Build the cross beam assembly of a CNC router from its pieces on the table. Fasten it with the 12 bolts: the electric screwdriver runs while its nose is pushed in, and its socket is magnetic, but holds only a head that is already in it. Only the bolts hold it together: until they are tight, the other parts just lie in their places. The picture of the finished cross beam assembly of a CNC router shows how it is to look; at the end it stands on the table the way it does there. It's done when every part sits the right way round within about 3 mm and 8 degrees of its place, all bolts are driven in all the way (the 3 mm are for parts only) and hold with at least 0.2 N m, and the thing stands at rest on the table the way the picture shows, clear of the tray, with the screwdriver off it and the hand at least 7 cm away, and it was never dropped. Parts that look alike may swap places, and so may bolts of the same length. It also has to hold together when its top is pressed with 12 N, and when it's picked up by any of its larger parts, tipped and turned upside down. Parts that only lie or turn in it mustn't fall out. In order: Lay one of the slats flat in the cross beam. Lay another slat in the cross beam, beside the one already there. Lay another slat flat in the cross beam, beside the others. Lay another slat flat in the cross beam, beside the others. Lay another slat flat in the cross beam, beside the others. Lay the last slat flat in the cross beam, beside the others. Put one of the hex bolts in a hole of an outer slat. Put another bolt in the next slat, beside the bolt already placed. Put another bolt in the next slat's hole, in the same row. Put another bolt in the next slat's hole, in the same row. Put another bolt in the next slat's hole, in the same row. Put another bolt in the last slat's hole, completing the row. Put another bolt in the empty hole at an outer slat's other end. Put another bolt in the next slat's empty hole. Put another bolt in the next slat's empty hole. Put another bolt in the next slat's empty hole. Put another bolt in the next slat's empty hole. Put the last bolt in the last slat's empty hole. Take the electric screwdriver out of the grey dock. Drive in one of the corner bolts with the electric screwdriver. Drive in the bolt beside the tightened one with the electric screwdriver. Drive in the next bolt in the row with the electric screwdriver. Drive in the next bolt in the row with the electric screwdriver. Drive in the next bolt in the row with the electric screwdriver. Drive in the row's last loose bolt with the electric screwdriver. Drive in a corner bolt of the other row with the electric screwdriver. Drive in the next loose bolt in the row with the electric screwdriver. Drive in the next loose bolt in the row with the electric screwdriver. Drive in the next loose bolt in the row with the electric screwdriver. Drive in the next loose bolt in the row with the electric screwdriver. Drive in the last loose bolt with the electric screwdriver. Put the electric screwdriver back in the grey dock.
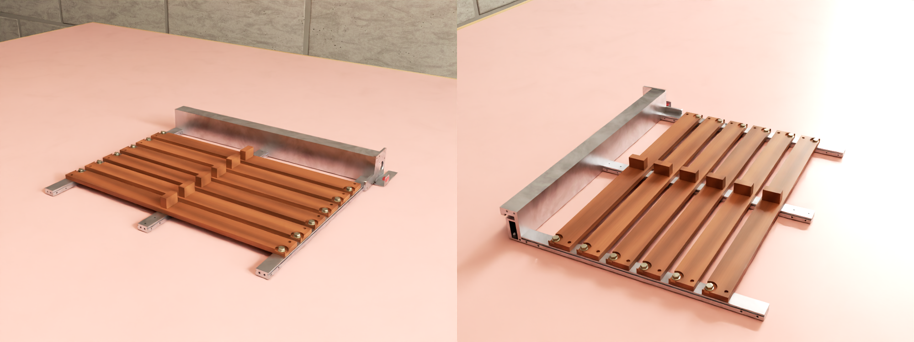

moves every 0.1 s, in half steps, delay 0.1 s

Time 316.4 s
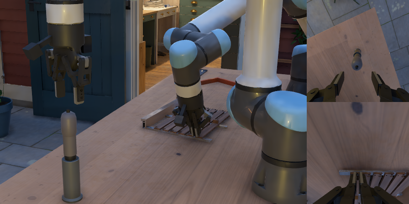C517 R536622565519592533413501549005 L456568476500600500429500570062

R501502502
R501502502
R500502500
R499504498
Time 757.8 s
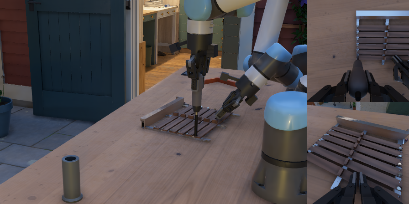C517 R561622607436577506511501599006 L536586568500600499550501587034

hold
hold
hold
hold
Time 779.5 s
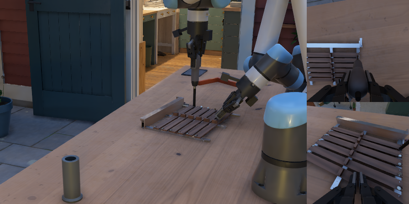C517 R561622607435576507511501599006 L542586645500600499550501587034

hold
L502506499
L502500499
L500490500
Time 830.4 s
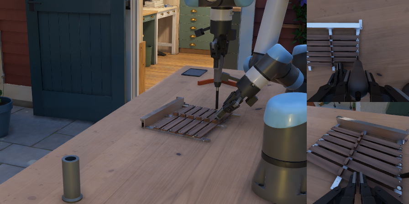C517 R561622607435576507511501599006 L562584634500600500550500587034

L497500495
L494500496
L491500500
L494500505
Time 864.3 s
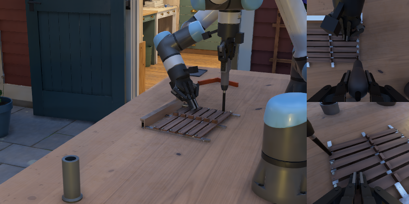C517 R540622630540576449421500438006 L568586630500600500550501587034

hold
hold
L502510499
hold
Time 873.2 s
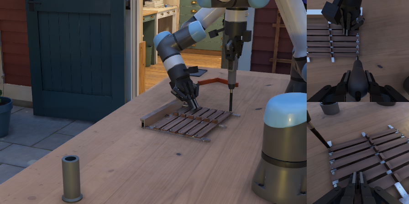C517 R540622630540576449421500438006 L573584627500600500550500587034

L505500496
L506500499
L505500502
R502506499 L504500503
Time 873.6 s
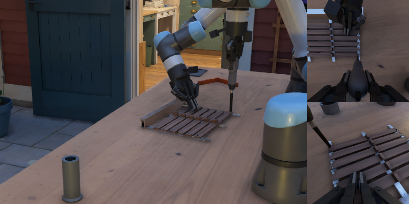C517 R540622630540576449421500438006 L574584626499600499550501587034

L502500504
L500500504
hold
L498502501
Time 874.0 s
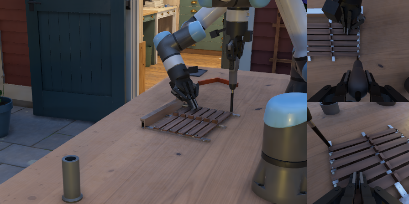C517 R540622630540576449421500438006 L574584627500600498550502587034

hold
hold
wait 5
L500500500
hold
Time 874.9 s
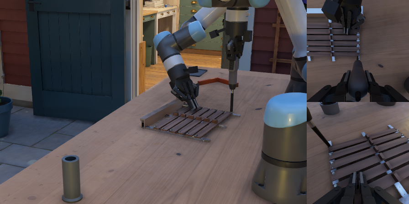C517 R540622630540576449421500438006 L574584627500600498550501587034

L500500496503500501500
hold
L495498498
L492500502
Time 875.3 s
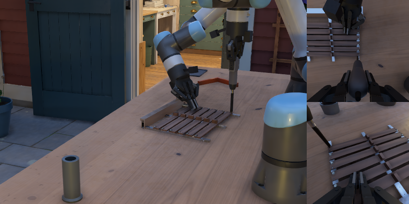C517 R540622630540576449421500438006 L574584626500600500550500587034

L494500505
L498500510
L502500510
L508500507
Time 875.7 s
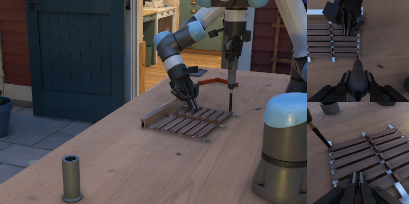C517 R540622630540576449421500438006 L573584627500600499550501587034

L508500503
L507500497
L506498493
L501498493
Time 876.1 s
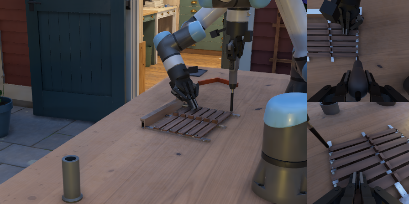C517 R540622630540576449421500438006 L575584627499600500550501587034

L497500495
L496500495
L494500496
L496498502
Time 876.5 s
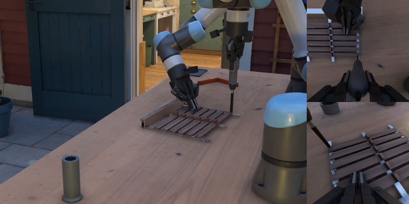C517 R540622630540576449421500438006 L574584626500600500550500587034

hold
L499498503
L501500502
hold
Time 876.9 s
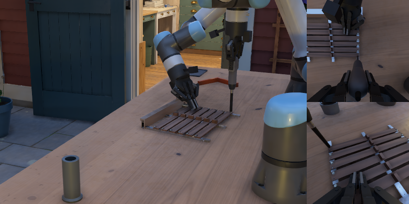C517 R540622630540576449421500438006 L574584627500600500550500587034

hold
hold
hold
hold
hold
hold
L500498500
hold
hold
hold
hold
L500500500
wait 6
L500504500
L500510500
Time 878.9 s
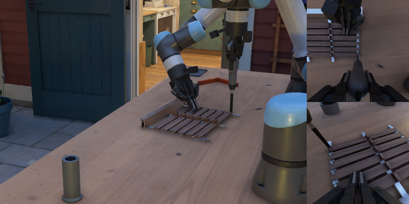C517 R540622630540576449421500438006 L574584627500600500550500587034

L500514500
L502512499
hold
hold
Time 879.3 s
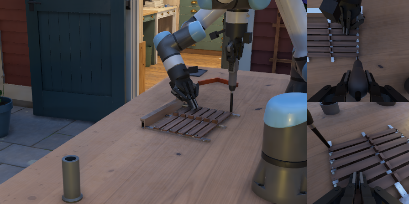C517 R540622630540576449421500438006 L574585627500600499550501587034

hold
L499510498
hold
hold
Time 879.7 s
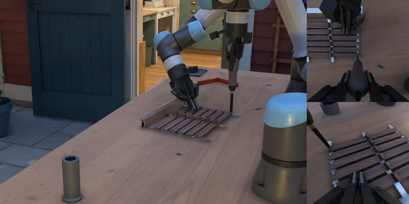C517 R540622630540576449421500438006 L574585627500600500550500587034

hold
hold
hold
hold
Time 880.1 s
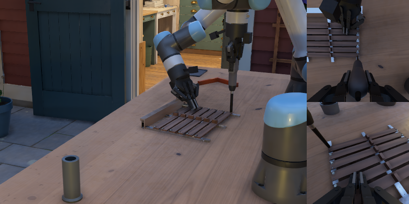C517 R540622630540576449421500438006 L574585627500600500550500587034

hold
L500510500
hold
hold
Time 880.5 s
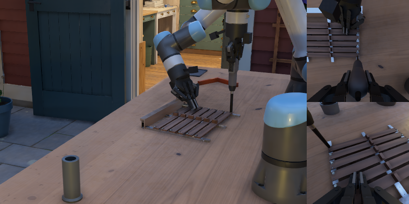C517 R540622630540576449421500438006 L574585627500600499550501587034

L501510497
hold
hold
L500510500
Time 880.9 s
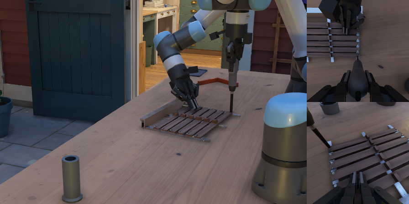C517 R540622630540576449421500438006 L574585627500600500550500587034

hold
hold
hold
hold
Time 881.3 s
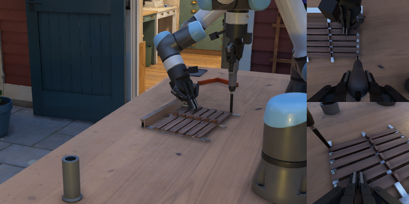C517 R540622630540576449421500438006 L574585627500600499550501587034

L499510498
hold
L500510500
hold
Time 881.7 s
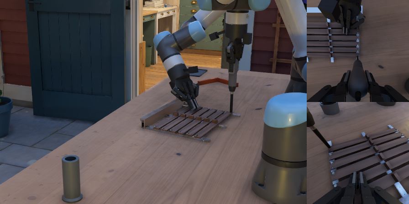C517 R540622630540576449421500438006 L574586627500600500550500587034

hold
L501510497
hold
hold
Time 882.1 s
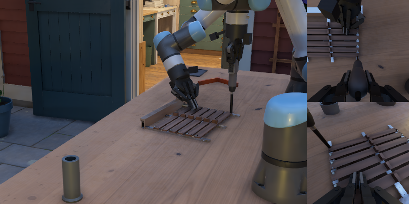C517 R540622630540576449421500438006 L574586627500600500550501587034

L500510500
hold
hold
L499512498
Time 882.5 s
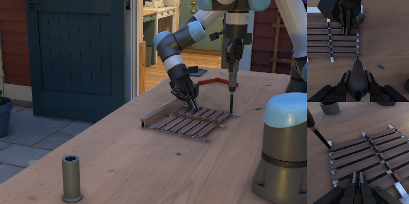C517 R540622630540576449421500438006 L574586627500600499550501587034

hold
hold
L502510499
hold
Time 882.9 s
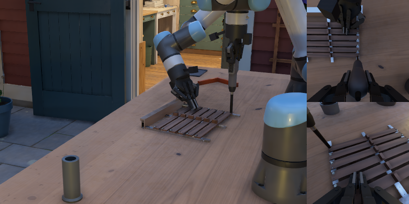C517 R540622630540576449421500438006 L574586627500600499550501587034

hold
hold
hold
hold
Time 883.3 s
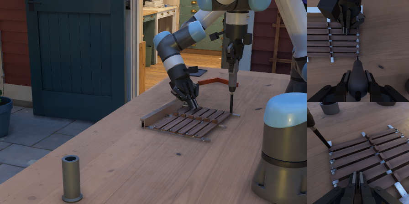C517 R540622630540576449421500438006 L574586627500600499550501587034

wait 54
L499506498
L499496498
L501480497
L501456497500498500500
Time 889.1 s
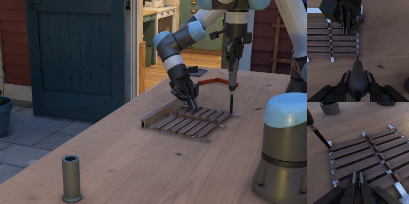C517 R540622630540576449421500438006 L574584627500600500550500587034

L495430494500496500500
L482412480500492500500
R502502499 L465416459498488501500
R502496499 L449434438498484501500
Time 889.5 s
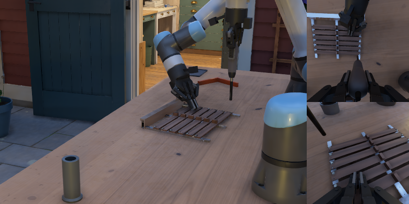C517 R540622630540576449421500438006 L572570623500600500546500589034

R502488499 L440458424500484500500
R500480500 L437476417500482500500
R502472504 L434484416498480501500
R507460514501500502500 L434492416498480501500
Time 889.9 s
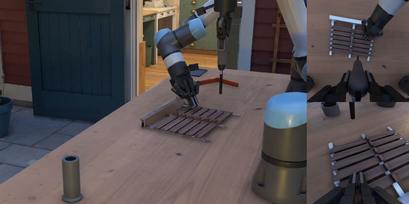C517 R541619630540576449421500438006 L559562607500600501534499594034

R514448531504500505540 L433494414498480501500
R525446552511500510540 L433496414498478501500
R532450569518500514540 L433494414498478501500
R535458579523500516511 L433494414498476501500
